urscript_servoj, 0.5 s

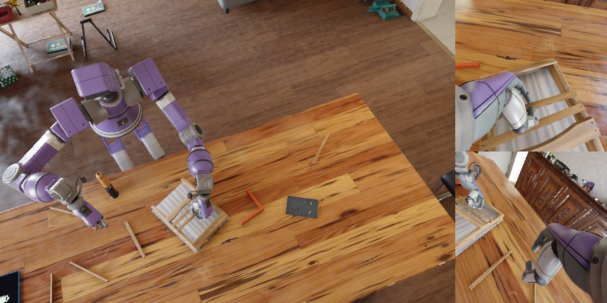R joints 72 74 -31 119 74 -74 23, 483 -300 1023, 0 1 -100, 97 26 0, 14, tips 18 27 107, 17 67 108, 6 44 74, -10 40 66. L joints 72 11 -30 66 41 -84 49, 596 45 820, -38 -52 -76, -83 -17 53, 3, tips 18 -33 107, 19 -58 108, 7 -45 63, -10 -43 56. Torso joints 418. Base. Camera 1285 -105 2397, -47 25 -84, 57 82 -7
servoj([1.2555, 1.2993, -0.5352, 2.0789, 1.2845, -1.2985, 0.4029]) # right
rq_move(219) # right
set_thumb([0.018, 0.027, 0.107]) # right
set_index([0.017, 0.067, 0.108]) # right
set_middle([0.006, 0.044, 0.074]) # right
set_ring([-0.010, 0.040, 0.066]) # right
servoj([1.2631, 0.1878, -0.5187, 1.1466, 0.7196, -1.4743, 0.8549]) # left
rq_move(246) # left
set_thumb([0.018, -0.033, 0.107]) # left
set_index([0.019, -0.058, 0.108]) # left
set_middle([0.007, -0.045, 0.063]) # left
set_ring([-0.010, -0.043, 0.056]) # left
set_torso([0.418])
set_base([0.000, 0.000, 0.0000])

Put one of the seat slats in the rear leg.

rq_move(220) # right
set_middle([0.006, 0.043, 0.073]) # right
set_ring([-0.010, 0.041, 0.065]) # right
servoj([1.2656, 0.1898, -0.5167, 1.1590, 0.7206, -1.4869, 0.8619]) # left
rq_move(255) # left
set_thumb([0.019, -0.039, 0.104]) # left
set_index([0.020, -0.051, 0.104]) # left
set_middle([0.007, -0.044, 0.063]) # left
set_ring([-0.010, -0.042, 0.056]) # left
set_base([0.000, 0.000, -0.0001])
